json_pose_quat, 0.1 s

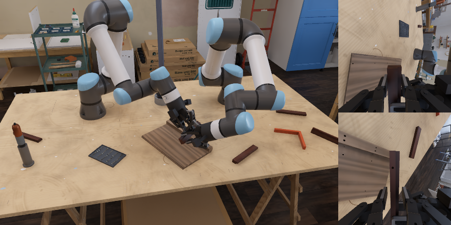R 512 25 907, 40 41 -82, 57 59 57, 32. L 567 6 905, -57 -59 -57, -41 -41 82, 28. Camera 1469 -268 1615, -83 18 -53, 20 98 1
{"right": {"position": [0.512, 0.025, 0.907], "rotation": [0.114, 0.359, 0.883, 0.278], "gripper": 0.032}, "left": {"position": [0.567, 0.006, 0.905], "rotation": [0.428, 0.820, -0.338, -0.173], "gripper": 0.028}}

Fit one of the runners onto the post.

{"right": {"position": [0.513, 0.025, 0.906], "gripper": 0.035}, "left": {"gripper": 0.000}}
